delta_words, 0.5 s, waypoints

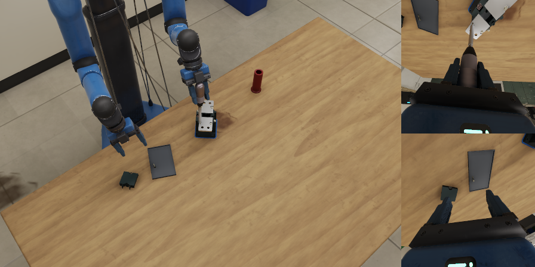R -258 1213 810, 31 95 -7, 90 -27 33, 80. L -7 1107 955, 19 88 -42, 91 -1 41, 39. Base. Camera 1359, -1 81 58, 100 1 0

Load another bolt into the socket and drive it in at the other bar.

R left 29 up 12 near 11 tipnear 8 ccw 9 tipleft 13 L up 1 close 38 B500500500
